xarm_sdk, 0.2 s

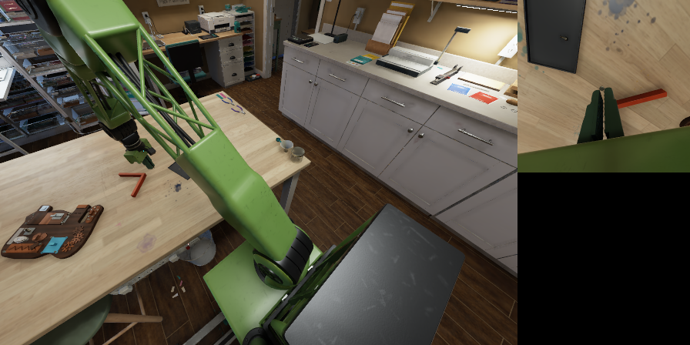R 748 184 66, -6 -3 -100, -73 69 2, 6. Base. Camera -2 146 710, 48 -41 -78, -65 -76 0
arm.set_servo_cartesian([747.9, 183.8, 66.3, 178.8, -3.4, -133.3])
arm.set_gripper_position(45)
base.move(0.0, 0.0, 0.0)

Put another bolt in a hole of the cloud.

arm.set_servo_cartesian([754.1, 195.8, 68.2, 179.7, -8.8, -136.9])
arm.set_gripper_position(0)
base.move(0.0, 0.2, 0.0)
